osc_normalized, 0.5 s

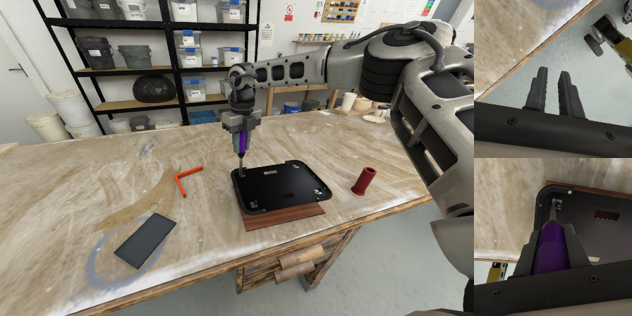R 544 -200 209, 0 0 -100, 26 -97 0, 29. L 329 301 231, 0 0 -100, -82 -58 0, 16. Base. Head -20 35. Camera 122 -30 485, 77 -28 -57, -34 -94 0

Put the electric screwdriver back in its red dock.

[-0.049, -0.142, 0.281, 0.000, 0.000, 0.000, 1.00, 0.000, 0.000, 0.000, 0.000, 0.000, 0.000, 0.72, 0.000, 0.000, 0.000, 0.000, 0.000]
